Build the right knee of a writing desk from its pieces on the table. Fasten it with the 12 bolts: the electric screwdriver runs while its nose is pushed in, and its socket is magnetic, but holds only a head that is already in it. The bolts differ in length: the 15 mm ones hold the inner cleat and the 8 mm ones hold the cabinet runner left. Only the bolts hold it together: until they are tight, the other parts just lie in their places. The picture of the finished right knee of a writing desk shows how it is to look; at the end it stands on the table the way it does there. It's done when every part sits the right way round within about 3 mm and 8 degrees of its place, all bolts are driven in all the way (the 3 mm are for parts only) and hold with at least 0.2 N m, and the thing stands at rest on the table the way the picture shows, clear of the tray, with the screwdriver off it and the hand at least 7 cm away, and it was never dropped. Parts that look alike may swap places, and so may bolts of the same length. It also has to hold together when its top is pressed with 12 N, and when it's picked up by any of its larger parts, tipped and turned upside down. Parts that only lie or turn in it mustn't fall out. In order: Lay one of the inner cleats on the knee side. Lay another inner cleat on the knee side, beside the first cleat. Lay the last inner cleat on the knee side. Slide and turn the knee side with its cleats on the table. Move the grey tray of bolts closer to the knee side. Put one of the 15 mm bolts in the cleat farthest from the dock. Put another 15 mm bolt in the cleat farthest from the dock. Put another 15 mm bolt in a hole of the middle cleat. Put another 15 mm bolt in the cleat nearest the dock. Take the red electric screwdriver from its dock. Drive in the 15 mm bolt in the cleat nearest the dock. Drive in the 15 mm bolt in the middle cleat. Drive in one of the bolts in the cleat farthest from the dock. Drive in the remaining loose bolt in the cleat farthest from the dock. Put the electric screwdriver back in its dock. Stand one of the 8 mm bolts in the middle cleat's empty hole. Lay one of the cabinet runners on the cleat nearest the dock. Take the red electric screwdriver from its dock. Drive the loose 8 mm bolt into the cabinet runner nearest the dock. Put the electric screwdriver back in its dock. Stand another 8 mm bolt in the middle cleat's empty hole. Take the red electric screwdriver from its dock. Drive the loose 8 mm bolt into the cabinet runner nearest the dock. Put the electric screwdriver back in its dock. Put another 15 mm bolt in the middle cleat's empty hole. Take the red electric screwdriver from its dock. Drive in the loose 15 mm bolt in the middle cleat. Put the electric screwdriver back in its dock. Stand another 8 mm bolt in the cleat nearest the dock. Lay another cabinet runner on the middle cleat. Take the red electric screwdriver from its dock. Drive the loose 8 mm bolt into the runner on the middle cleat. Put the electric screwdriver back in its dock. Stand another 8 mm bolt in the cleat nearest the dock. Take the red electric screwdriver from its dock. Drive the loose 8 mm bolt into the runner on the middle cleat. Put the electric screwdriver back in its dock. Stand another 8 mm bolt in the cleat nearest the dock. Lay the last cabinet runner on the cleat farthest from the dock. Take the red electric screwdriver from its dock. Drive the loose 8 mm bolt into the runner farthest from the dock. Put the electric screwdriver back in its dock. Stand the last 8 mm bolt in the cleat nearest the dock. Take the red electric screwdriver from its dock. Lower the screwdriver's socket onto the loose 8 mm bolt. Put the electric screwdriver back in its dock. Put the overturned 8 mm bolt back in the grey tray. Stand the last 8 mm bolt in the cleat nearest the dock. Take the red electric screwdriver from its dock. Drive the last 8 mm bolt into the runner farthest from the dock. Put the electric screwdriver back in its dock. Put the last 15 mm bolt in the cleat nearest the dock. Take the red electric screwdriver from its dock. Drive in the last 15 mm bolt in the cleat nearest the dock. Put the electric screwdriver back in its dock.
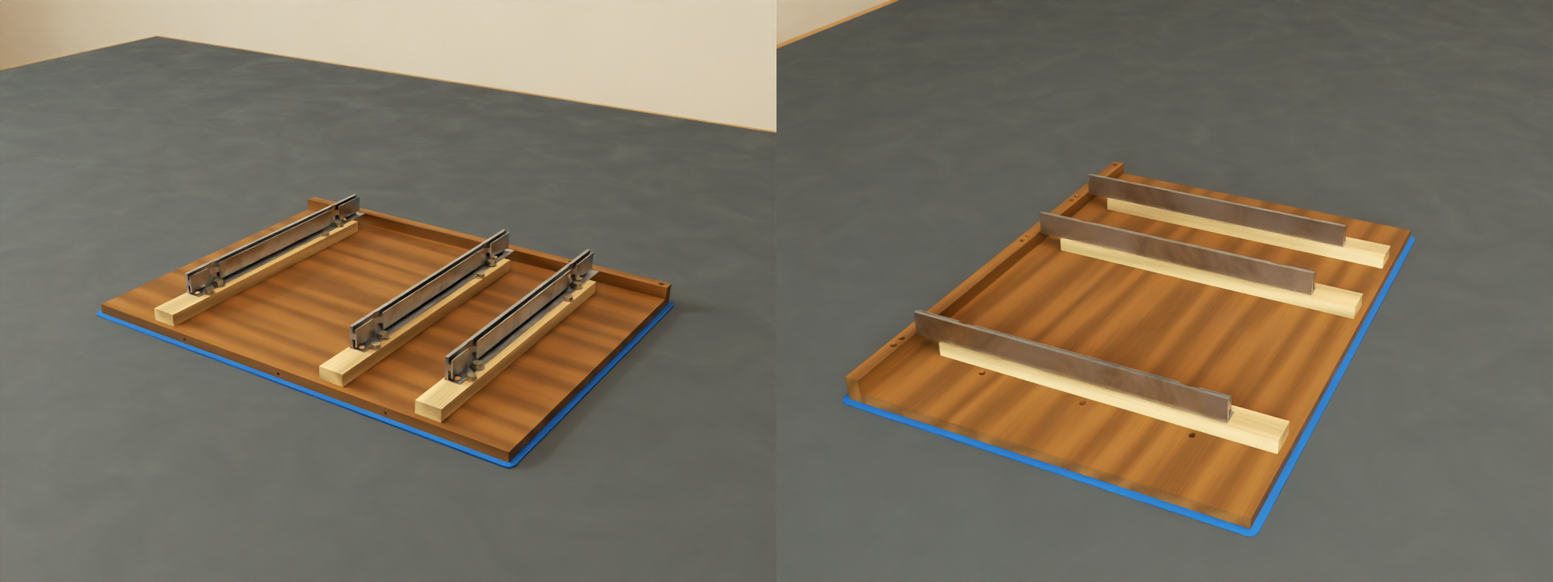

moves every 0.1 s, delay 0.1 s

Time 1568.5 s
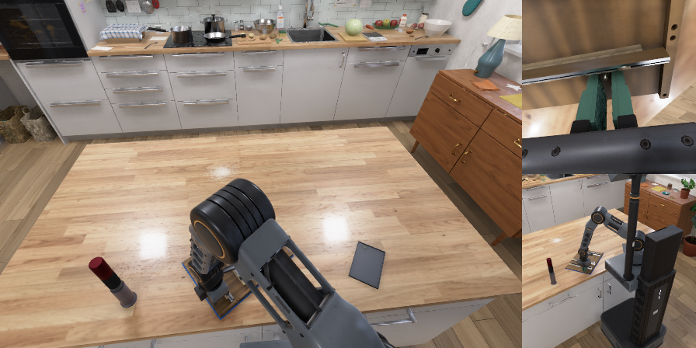C543 R465704331500600500566500425010e490576308

hold
hold
R500499500500500500497
R500499500500500500497
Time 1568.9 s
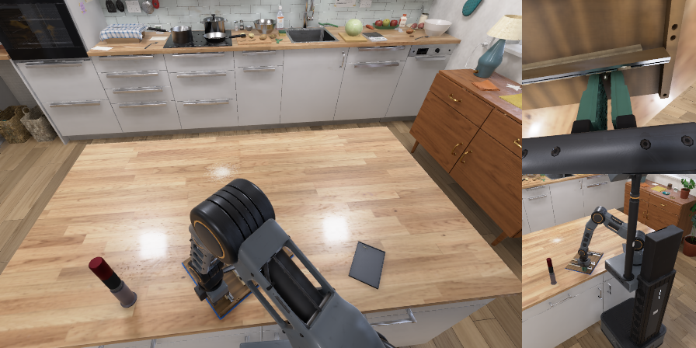C543 R465704331500600500566500425009e490577308

R500500500500500500497
hold
hold
R500500500500500500508
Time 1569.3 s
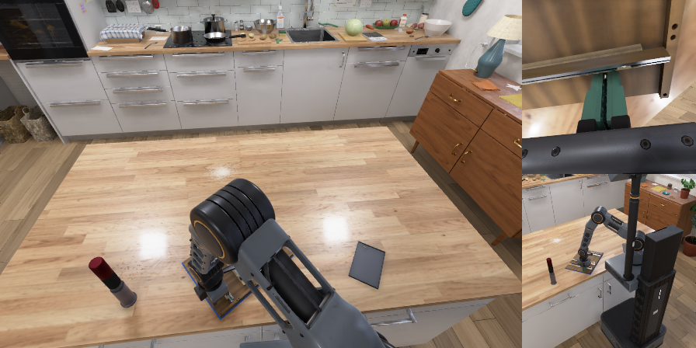C543 R465704331500600500566500425002e490576308

hold
hold
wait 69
R500499500
R500496500
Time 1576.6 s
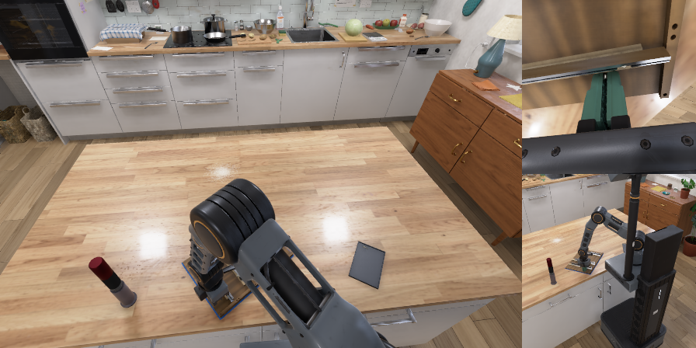C543 R465704331500600500566500425002e490577308

R500492500
R499485499
R500481498
R510481500498502499500
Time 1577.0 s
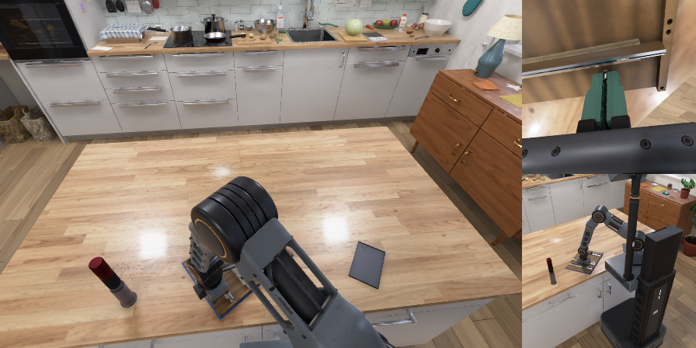C543 R464701331500600500566500425002e491574307

R523485502496505498500
R536492504493508497500
R546498504490511496500
R550501506489513497500
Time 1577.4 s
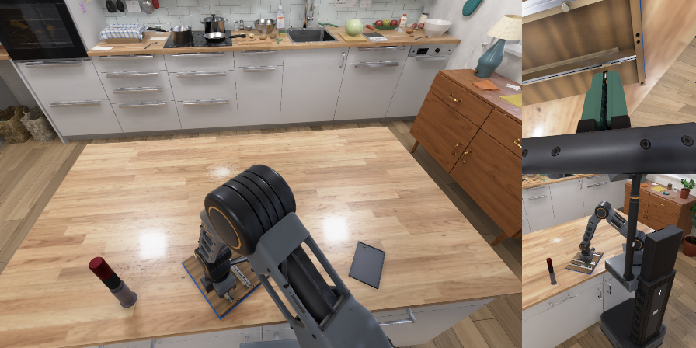C543 R473694332502600494560494421002e497568308

R551502507488514499500
R551502507487515501500
R550501508487516503500
R548502507487518506500
